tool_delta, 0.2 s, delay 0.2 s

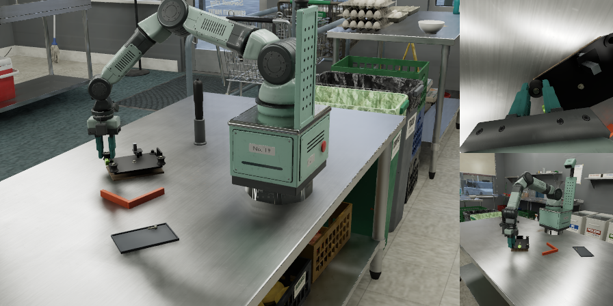R -409 663 1792, 0 100 0, 100 0 -4, 27. Camera 713, -1 35 94, 100 2 0

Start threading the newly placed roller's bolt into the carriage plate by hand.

R500500501500500500515
